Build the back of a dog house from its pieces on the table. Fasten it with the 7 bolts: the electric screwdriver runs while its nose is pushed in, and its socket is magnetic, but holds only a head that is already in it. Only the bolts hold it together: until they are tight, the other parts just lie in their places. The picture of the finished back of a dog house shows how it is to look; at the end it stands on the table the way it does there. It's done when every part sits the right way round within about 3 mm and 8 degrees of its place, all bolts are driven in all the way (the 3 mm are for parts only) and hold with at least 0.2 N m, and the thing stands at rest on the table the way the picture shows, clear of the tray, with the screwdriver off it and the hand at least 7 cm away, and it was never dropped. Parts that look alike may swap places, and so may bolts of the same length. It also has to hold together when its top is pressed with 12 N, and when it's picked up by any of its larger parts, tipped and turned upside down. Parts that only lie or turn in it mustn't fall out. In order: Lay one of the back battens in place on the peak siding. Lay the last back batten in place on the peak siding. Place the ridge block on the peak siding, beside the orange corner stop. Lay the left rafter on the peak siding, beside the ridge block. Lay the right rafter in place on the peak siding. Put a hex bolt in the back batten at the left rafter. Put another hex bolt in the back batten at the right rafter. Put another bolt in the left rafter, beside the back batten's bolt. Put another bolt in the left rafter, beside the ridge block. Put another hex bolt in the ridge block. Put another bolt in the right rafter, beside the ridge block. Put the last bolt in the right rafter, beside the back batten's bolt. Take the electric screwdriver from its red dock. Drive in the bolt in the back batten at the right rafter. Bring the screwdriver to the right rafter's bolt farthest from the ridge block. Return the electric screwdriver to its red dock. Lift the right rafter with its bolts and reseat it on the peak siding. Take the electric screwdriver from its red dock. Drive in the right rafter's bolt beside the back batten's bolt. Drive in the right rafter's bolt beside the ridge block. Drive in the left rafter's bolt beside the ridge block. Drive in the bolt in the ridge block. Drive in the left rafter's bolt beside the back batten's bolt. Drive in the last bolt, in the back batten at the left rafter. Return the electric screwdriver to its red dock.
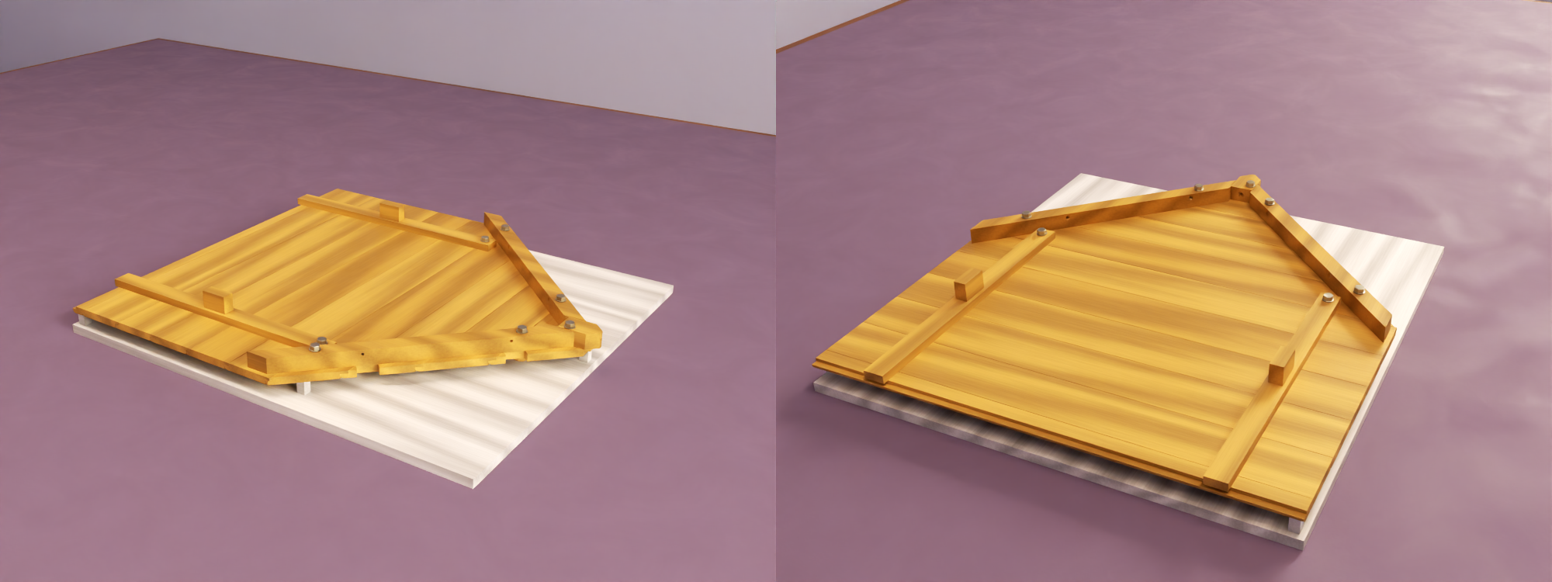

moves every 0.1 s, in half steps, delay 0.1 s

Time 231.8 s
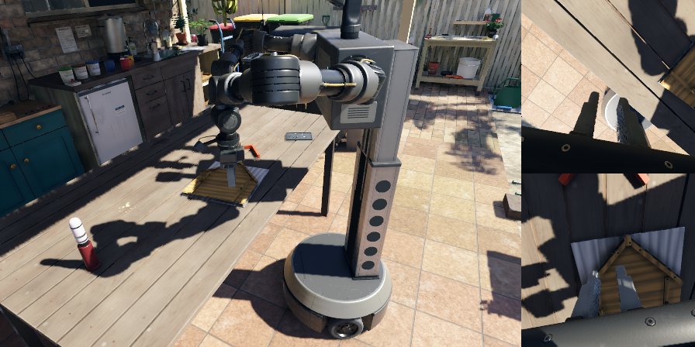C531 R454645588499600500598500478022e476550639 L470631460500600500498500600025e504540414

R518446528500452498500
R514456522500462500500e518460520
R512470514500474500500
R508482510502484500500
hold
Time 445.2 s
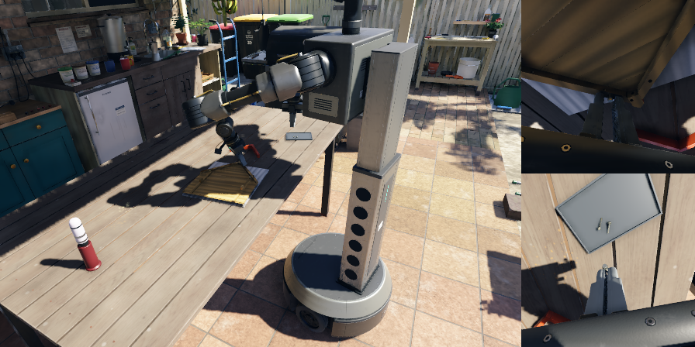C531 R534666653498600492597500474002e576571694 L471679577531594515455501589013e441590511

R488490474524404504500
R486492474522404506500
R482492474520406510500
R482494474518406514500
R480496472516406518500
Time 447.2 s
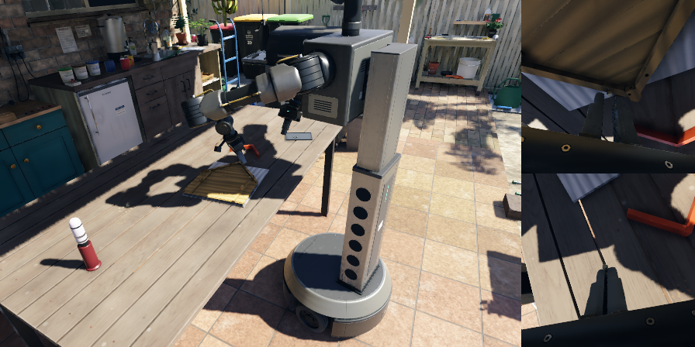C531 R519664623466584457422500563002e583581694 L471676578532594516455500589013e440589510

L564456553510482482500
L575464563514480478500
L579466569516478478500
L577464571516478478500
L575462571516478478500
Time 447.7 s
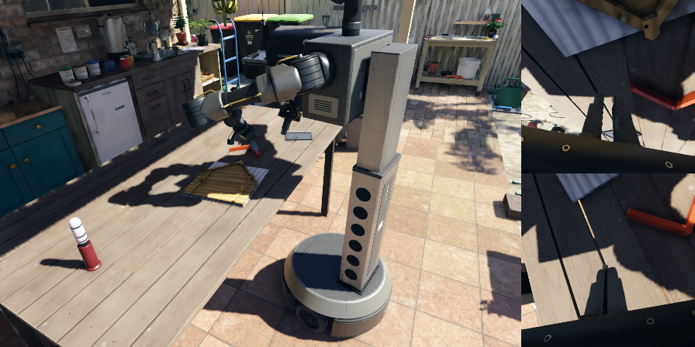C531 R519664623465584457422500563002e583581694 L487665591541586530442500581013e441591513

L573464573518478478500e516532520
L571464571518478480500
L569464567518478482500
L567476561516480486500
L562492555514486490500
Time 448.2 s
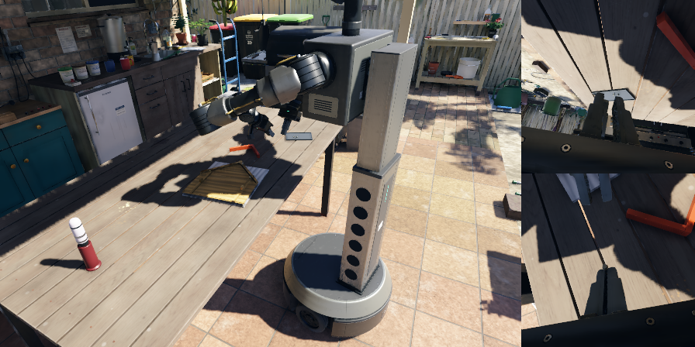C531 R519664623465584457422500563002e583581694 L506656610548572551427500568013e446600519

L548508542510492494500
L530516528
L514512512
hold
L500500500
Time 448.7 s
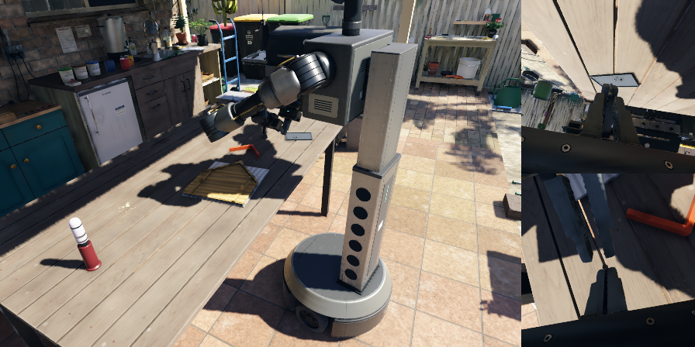C531 R519664623465584457422500563002e583581694 L517657619547566559422500563013e452609525

hold
hold
hold
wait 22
L502504504500500498500
L504508510
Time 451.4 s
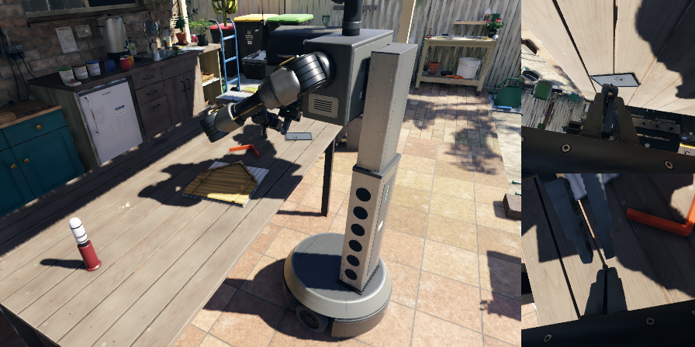C531 R519664623465584457422500563002e583581694 L517657619547566559422500563013e452609525

L506508512
L506508512
L506508510
L508508508
hold
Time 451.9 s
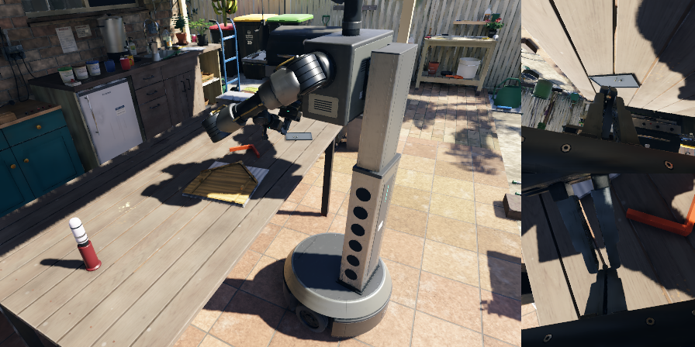C531 R519664623465584457422500563002e583581694 L518659622548565559422500563013e453610527

L504502502
L500500500500500500487
L500500500
hold
hold
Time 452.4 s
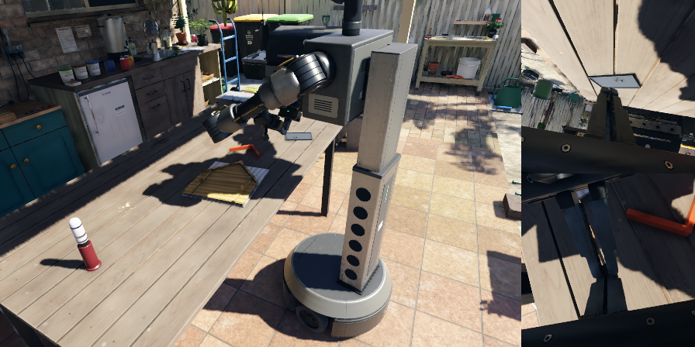C531 R519664623465584457422500563002e583581694 L519660623548565559422500563006e454611528

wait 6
R500500500500500500515
R500500500500500500507
hold
hold
hold
hold
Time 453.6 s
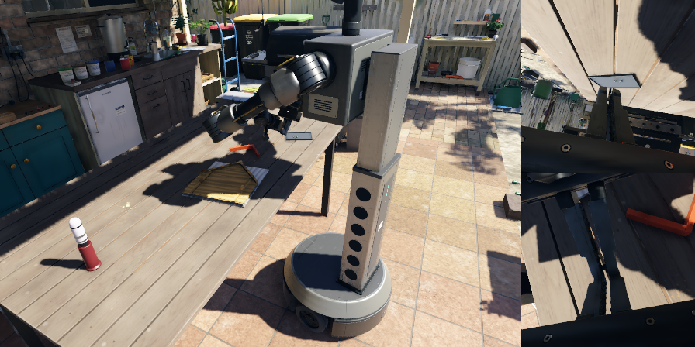C531 R519664623465584457422500563007e583581694 L519660623548565559422500563006e454611528

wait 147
R504490506 L494492494
R510476514502504500500 L484484486
R514472524506520496500 L462488472496500502500
R518480532510542490500 L440502457492500506500e470468462
R518496538512562484500 L424514445492500508500
R518512540512574478500 L417520437490500508500
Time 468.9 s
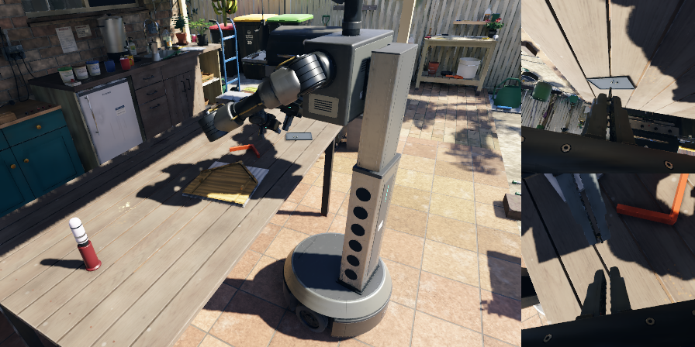C531 R522659628462586466433500574007e586577696 L512658617546568557422500563006e450607523

R516518538510582476500e432476479 L417520437490500506500
R516518538508584474500 L421520439490500508500
R518518538506584472500 L423520441490500508500
R522516538502584472500 L419522441490500508500
R522514536496584472500e448478474 L417520439490500508500e484466454
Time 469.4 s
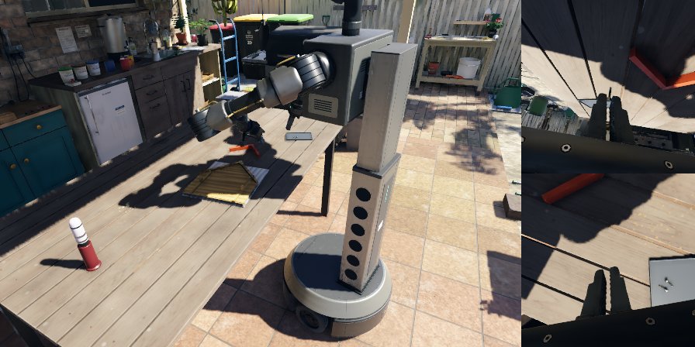C531 R527663638470595498498501600007e571572691 L490663602542575551422500563006e445600507

R524516534492584474500 L417516437490500508500
R522516530488584474500 L421518443490500508500
R522518524486584476500 L430528451490500508500
R522520524482584480500 L452534470
R522520524480584484500e542514520 L476536486
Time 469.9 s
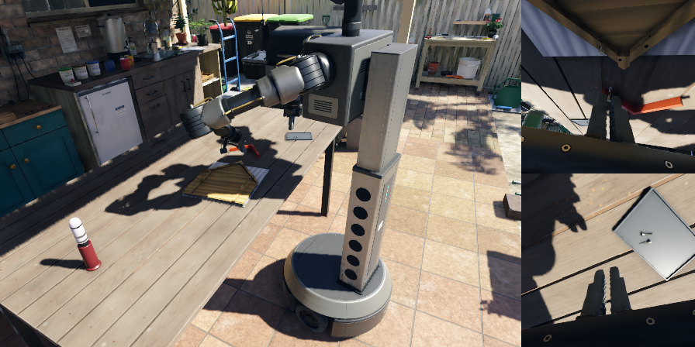C531 R532667646495600504568501573007e565570689 L469669587536582545422500563006e442593497

R518516524476584488500 L494526496
R516514524474584492500
R514514524474582496500
R512514524474582500500
R510514526474582504500
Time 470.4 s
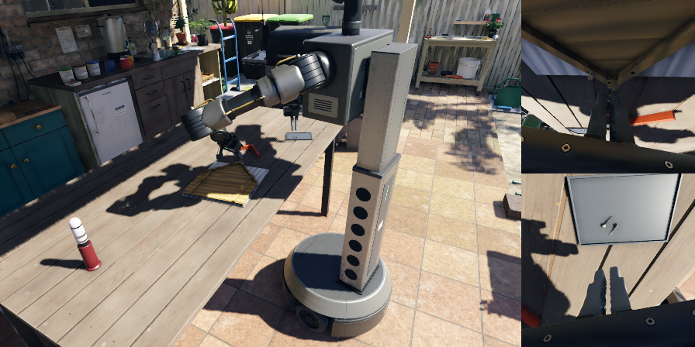C531 R537671653500598482600501506007e581575695 L466674585536583544422500563006e443594496

R508512526474582508500e606524519 L500500500
R506518524478572510500
R506530520482560510500
R504538512490538508500
R502540504496518504500
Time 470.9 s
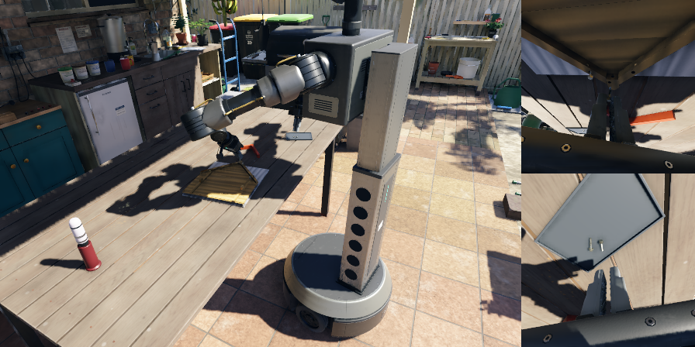C531 R539677659478592469581500442007e605583698 L466674585535583544422500563006e443594496

R500526498
R500512498
hold
hold
hold
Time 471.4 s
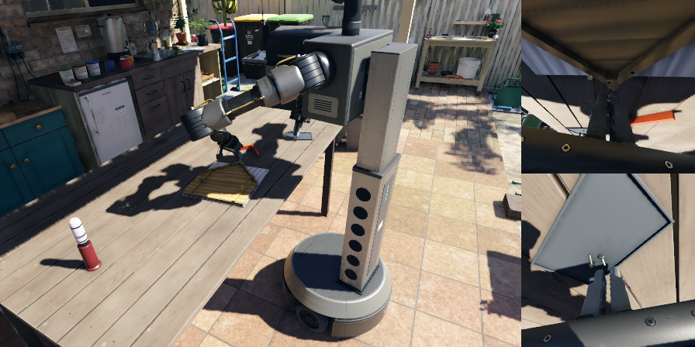C531 R539682659474591469576500435007e608587697 L466674585536583544422500563006e443594496

hold
hold
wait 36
L502504500
L502508498
L502508498
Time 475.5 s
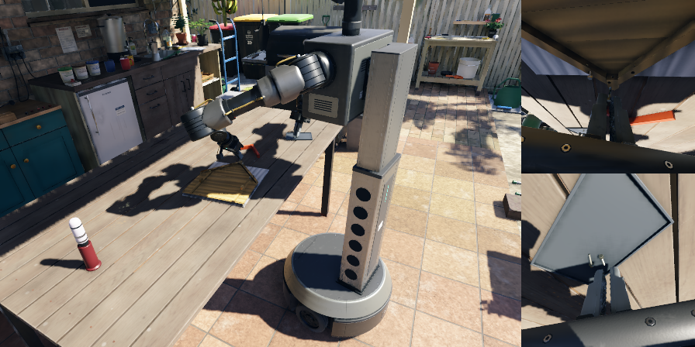C531 R539682659473591469576500435007e608587698 L466674585536583544422500563006e443595496

L500508498
hold
L500506500
L502506500
L500500500
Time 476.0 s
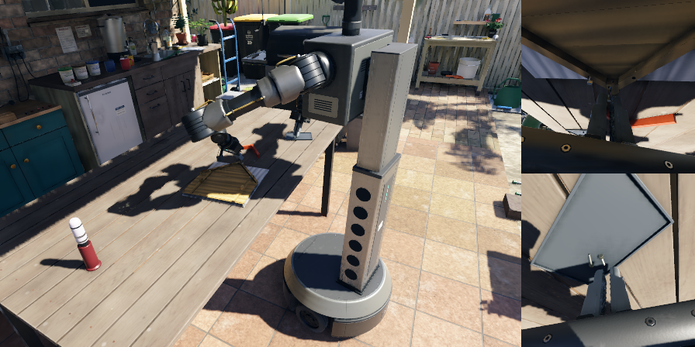C531 R539682659473591469576500435007e608587698 L466676585536582544422500562006e443595496

hold
L500500500
hold
hold
hold
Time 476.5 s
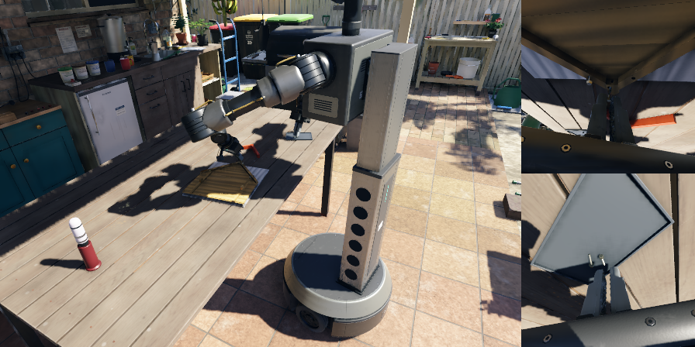C531 R539682659474591469576500435007e608587698 L466676585536583544422500562006e443595496

hold
hold
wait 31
L502500500
L502498500
hold
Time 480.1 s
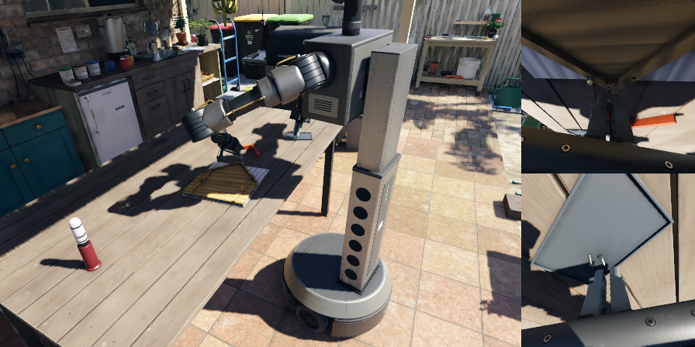C531 R539682659473591469576500435007e608587698 L467676585536583544422500563006e443596496

L500498498
hold
L500502498
L500504500
L500508500
L502510500
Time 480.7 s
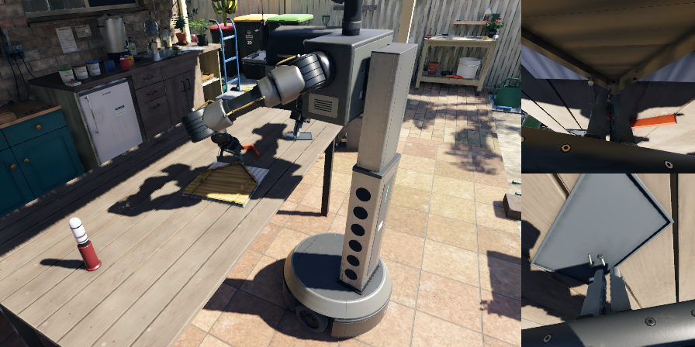C531 R539682659473591469576500435007e608587698 L467676584536583544422500563006e443596496

L502510500
L500508500
L500506500
L500506500
hold
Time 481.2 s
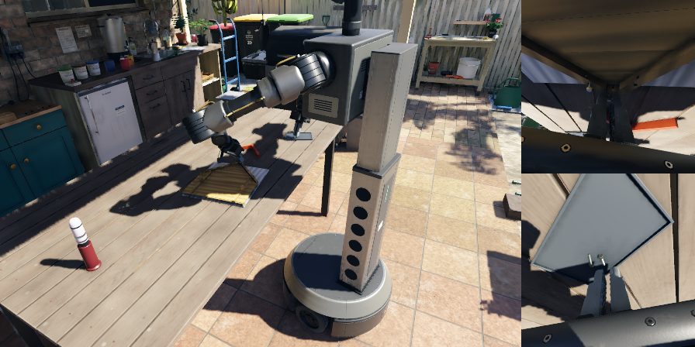C531 R539682659473591469576500435007e608587698 L467678584536583544422500563006e444597497

L500500500
hold
hold
hold
hold
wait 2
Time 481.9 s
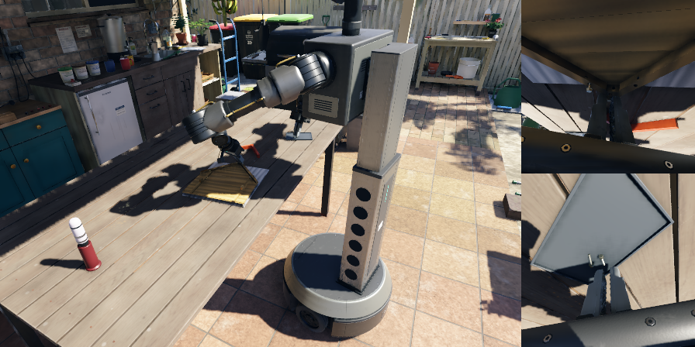C531 R539682659473591469576500435007e608587698 L467679584536583544422500563006e444597497

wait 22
R500506502 L500500500500510500500
R498512502 L500500498500520500500
R498516502 L500500498500530500500
R498516502 L500502500500536500500
R500514500 L500502498498538500500
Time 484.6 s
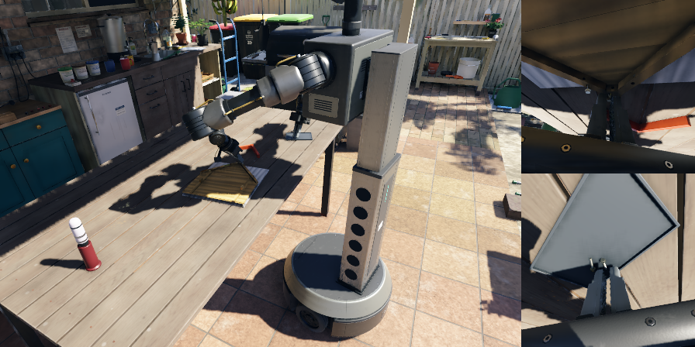C531 R539685660473591469576500436007e607588697 L467678584542582538433500574006e443596500

R500510498500500500493 L500502498498538502500
L500502498500538502500
L500502498500538502500
L500502498500526500500
L500502500500512500514
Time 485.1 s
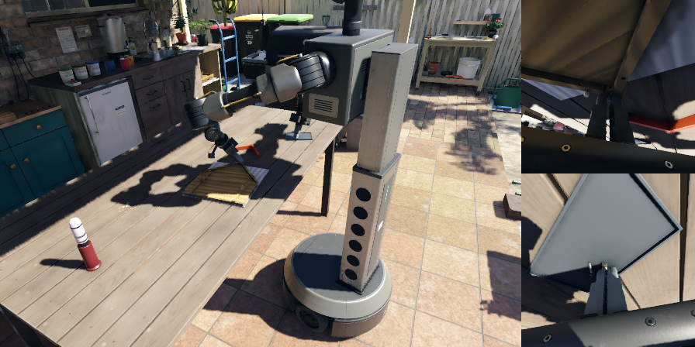C531 R539686659474591469576500436002e607589697 L467679584552582522462500592006e442592514

L498502500500502500507
hold
hold
hold
hold
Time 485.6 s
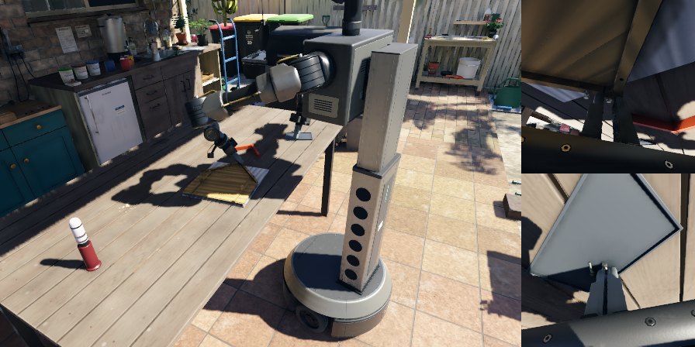C531 R539686659474591469577500436002e607589697 L467679584553582520464500593013e442592516

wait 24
R500498500 L502496500
R500482500 L502482500
R500462498502494498500 L506466504
R500448490508476494500 L520450522500498498500
R496448482516458490500 L536446540502498496500
R490464480522442486500 L549452562502496494500
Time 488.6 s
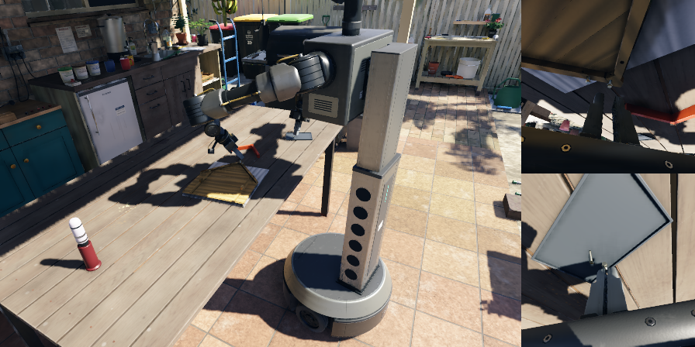C531 R539680659477592469581501441002e605585698 L469672585553582521463500593013e441589515

R486482482526434486500e390466487 L557460575502496494500
R484490484530430490500 L561464581502496494500e510498556
R482490484532428494500 L563464579504496494500
R482488482532430498500 L565464575504496492500
R480486480532428502500 L565464573504496492500
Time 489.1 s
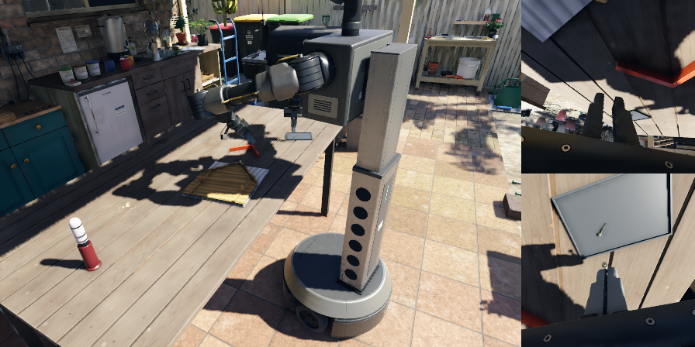C531 R535674654499599486600500495002e580577694 L484662604556579524460500592013e443588527

R478486482530430506500 L563466571504496494500
R478488480530430510500e436482467 L563468571504496494500
R476488480528430514500 L563482567502496494500
R474488480526430518500 L559498559502496496500
R472486478522430522500 L546514538
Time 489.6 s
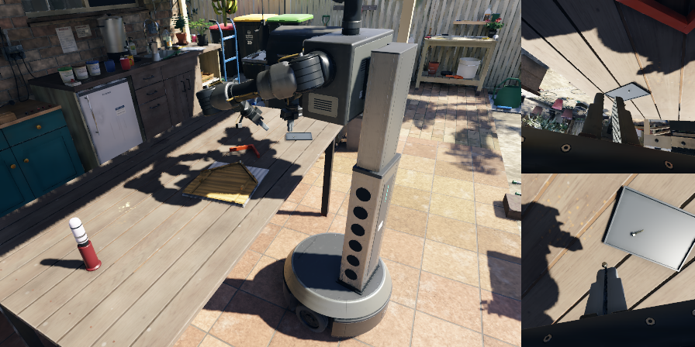C531 R529670649492599512583500556002e562573686 L500653623560575528457500590013e449590543

R470484476520430524500 L528518520
R470488472516430526500e520512510 L510514508
R470488470512430528500
R474488470508434528500 L500500500
R476486472504438528500
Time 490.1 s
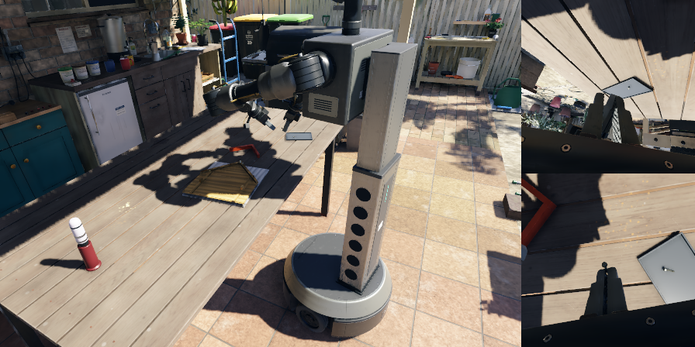C531 R522667642462592514533499594002e564575687 L507657628560574529456500590013e453593548

R478486474500442526500
R476484474498442528500
R476484472496442528500
R474486470492440528500e578526513
R474492472492450524500
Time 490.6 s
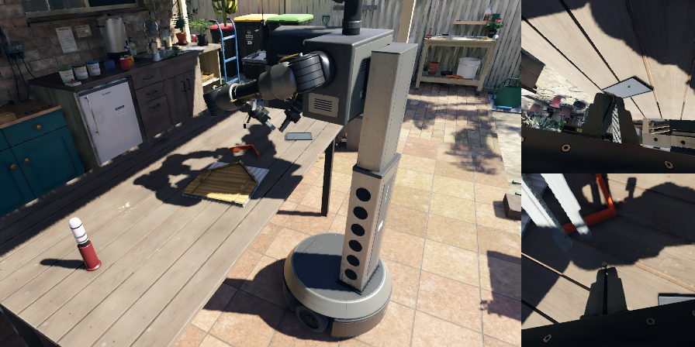C531 R516664635441580489480499598002e590586695 L507657628560574529456500590013e453593548

R474506478494470516500
R480514484496488508500
R488510492
hold
hold
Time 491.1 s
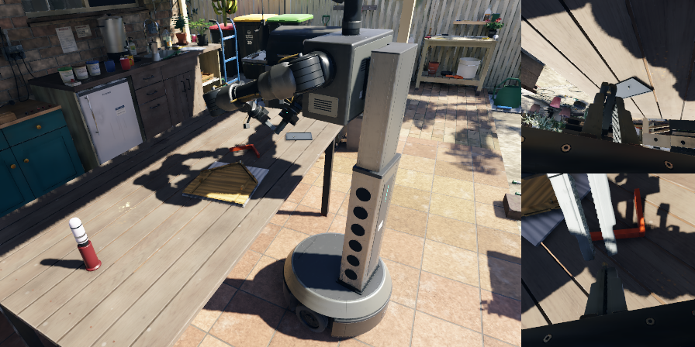C531 R510665630437572471456499590002e594591695 L507657628560574529456500590013e453593548

hold
hold
hold
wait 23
L504504500
L508510504
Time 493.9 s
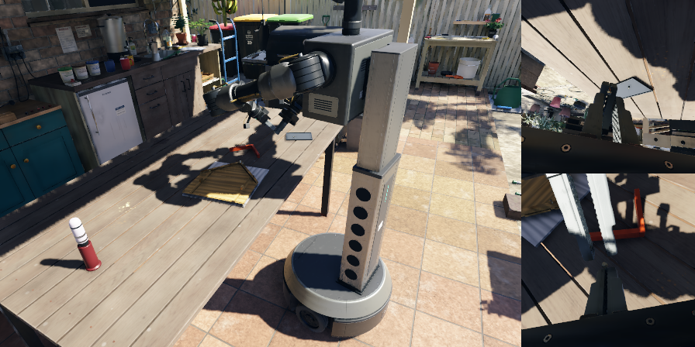C531 R510665630437572471456499590002e594591694 L507657628560574529456500590013e453593548

L510512504
L508512504502500502500
L506510504
L506508506
L504504504
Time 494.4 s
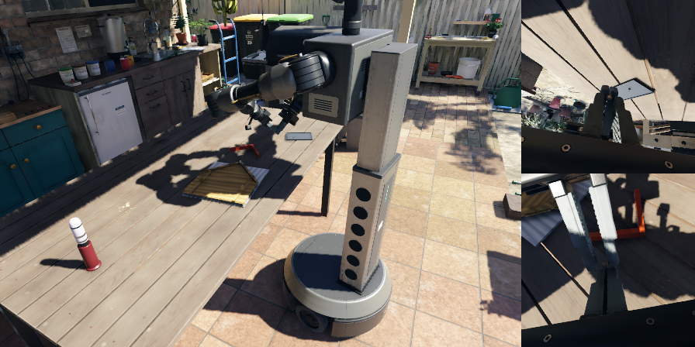C531 R510665630437572471456499590002e594591694 L509659629560574530456499590013e454595549

hold
L502500500500500500487
hold
hold
hold
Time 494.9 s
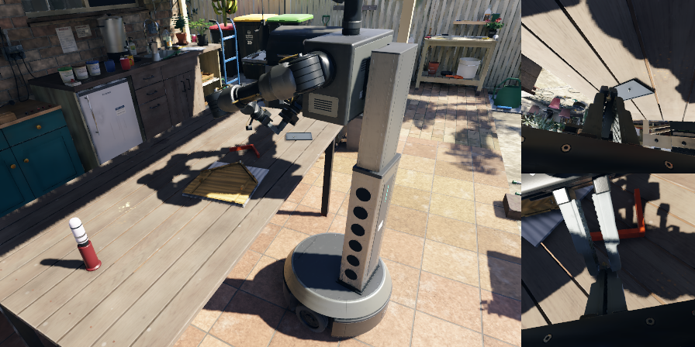C531 R510665630437572471457499590002e594591694 L510660630560574530456499590008e455595550

hold
R500500500500498500500
hold
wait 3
R500500498500500500515
R500500498500500500507
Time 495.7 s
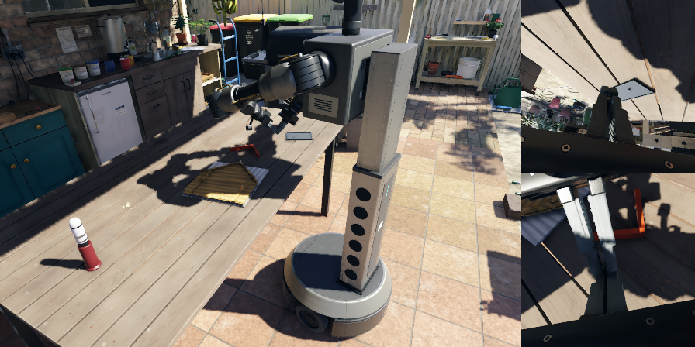C531 R510665630437572470456499590002e594590695 L510660630560574530456499590006e455595550

hold
hold
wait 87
R502498500 L498498498
R510490506500500498500 L490490490
R522482514502500496500 L480484480498500502500
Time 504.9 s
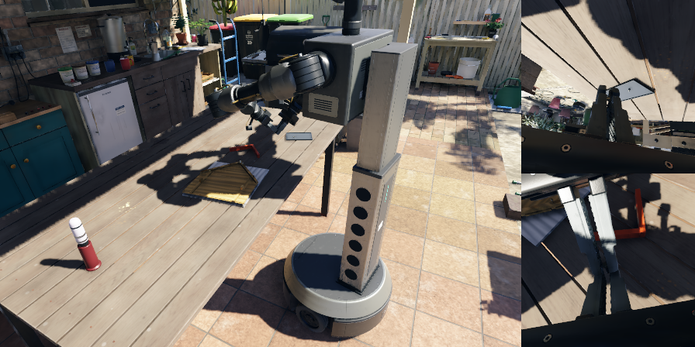C531 R510665630437572470456499590007e594590695 L510660630560574530456499590006e455595550

R536484528508496486500 L456490464496500504500
R546496542514492474500e488434516 L432502445496500508500
R546512552520490462500 L419510431496500510500
R543526558524488454500 L417516421494500510500
R543530562528486450500 L417518417494500510500e467478434
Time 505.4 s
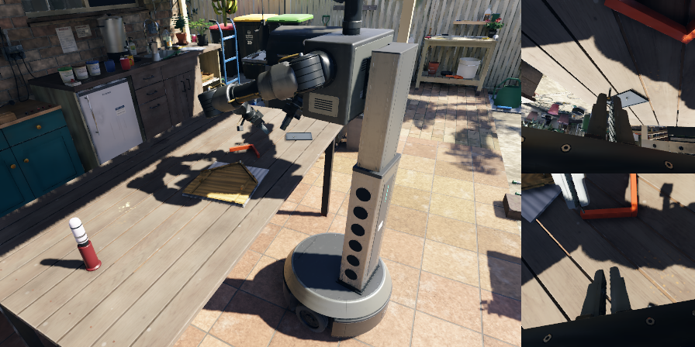C531 R520663638452584474452499587007e593578698 L497659619556578528456499590006e448591539

R545528564530486450500 L421518417494500510500
R547526564532486452500 L423516421494500510500
R545526566534486452500 L423518425494502510500
R543526566536486454500e408478457 L421518427494502510500
R543526564536488456500 L423518427494500510500
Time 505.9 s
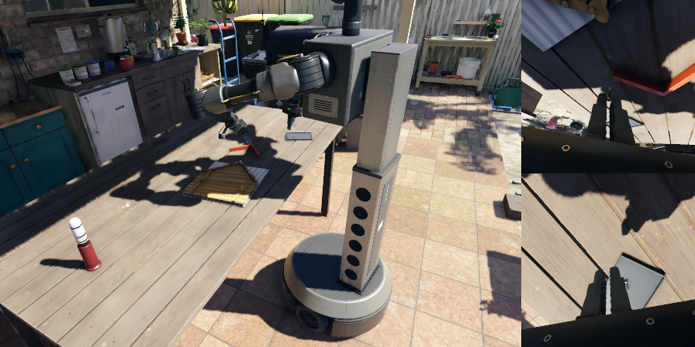C531 R532670654493600496441499580007e573568693 L476663598548584524456500590006e441587522

R537532556532490462500 L427524429494500510500
R530542544526492468500 L439536435496500510500
R518542528516494480500 L458538458
R508538512 L482536482498500502500
R504522502502498498500 L496522496498500502500
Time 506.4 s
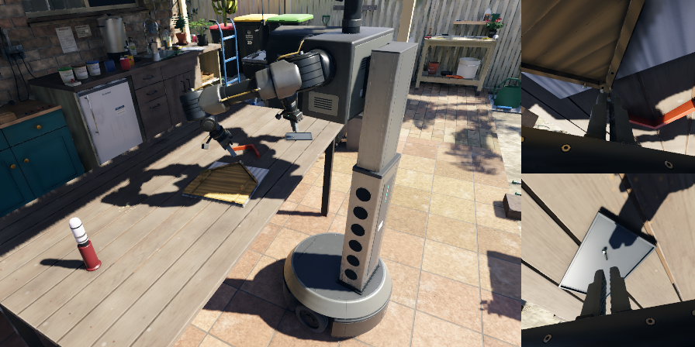C531 R540679667522596520434500575007e557571683 L459671582542588521456500590006e440584512

R502508500
hold
hold
hold
hold
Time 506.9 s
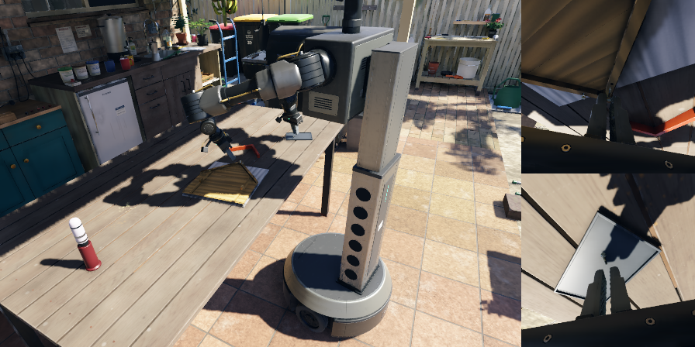C531 R540682668523595521433499574007e556573682 L458674581541589520456500590006e440586512

hold
L500500500
hold
hold
hold
hold
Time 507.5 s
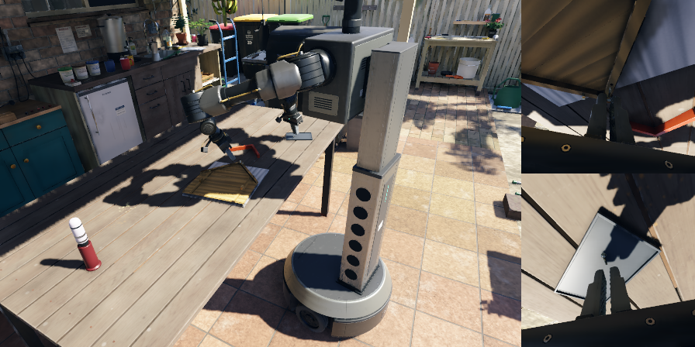C531 R540682668523595521433499574007e556573682 L458674581541589520456500590006e440586512

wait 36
L502504502
L502508504
L502508502
L502506502
L502506500
